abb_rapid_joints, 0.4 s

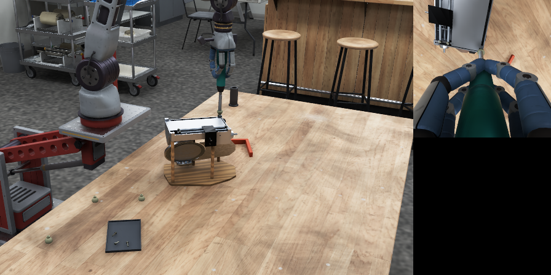R joints -5 12 102 0 67 -134, 773 47 343, -1 0 -100, -76 65 1, 0, tips 21 -2 145, 18 8 146, -18 6 146, -18 -8 145. Torso joints 380. Base. Camera 1390 -1491 825, -36 84 -40, 91 41 2
MoveAbsJ [-5.5,11.6,101.9,0.3,67.0,-134.3], vmax, fine, tool0;
g_MoveTo 0.0;
Set_thumb [20.5,-1.9,144.7];
Set_index [18.4,8.4,145.5];
Set_middle [-18.4,5.5,145.8];
Set_ring [-18.4,-7.6,145.4];
Set_torso [380.0];
Set_base [0.0,0.0,0.0];

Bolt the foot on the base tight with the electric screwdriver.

MoveAbsJ [-5.4,11.5,101.5,0.2,67.6,-134.4], vmax, fine, tool0;
Set_thumb [18.0,18.9,130.9];
Set_index [18.4,-24.6,124.5];
Set_middle [-18.4,-26.9,123.0];
Set_ring [-18.4,24.8,123.9];
Set_base [0.0,0.2,0.0];
